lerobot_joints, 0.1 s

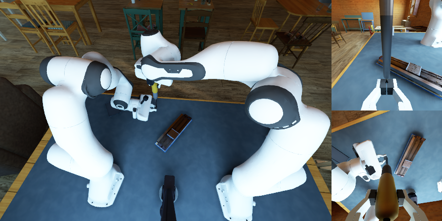R joints 15 19 39 95 -13 70 73, 481 122 353, 0 0 -100, -27 -96 0, 34. L joints 8 24 -3 139 93 81 17, 479 133 134, 1 -99 -15, -100 -1 0, 2. Camera -87 7 904, 58 5 -81, 9 -100 0
{"right_j1.pos": 15.0, "right_j2.pos": 18.9, "right_j3.pos": 39.0, "right_j4.pos": 95.1, "right_j5.pos": -12.6, "right_j6.pos": 70.3, "right_j7.pos": 72.7, "right_grip.pos": 42, "left_j1.pos": 8.3, "left_j2.pos": 23.6, "left_j3.pos": -3.2, "left_j4.pos": 139.4, "left_j5.pos": 93.3, "left_j6.pos": 81.4, "left_j7.pos": 17.5, "left_grip.pos": 2}

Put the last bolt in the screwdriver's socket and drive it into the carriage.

{"right_j1.pos": 14.1, "right_j2.pos": 19.2, "right_j3.pos": 40.1, "right_j4.pos": 95.0, "right_j5.pos": -13.1, "right_j6.pos": 70.3, "right_j7.pos": 63.5, "right_grip.pos": 0, "left_j1.pos": 8.3, "left_j2.pos": 23.5, "left_j3.pos": -3.2, "left_j4.pos": 139.4, "left_j5.pos": 93.3, "left_j6.pos": 81.5, "left_j7.pos": 17.5, "left_grip.pos": 0}
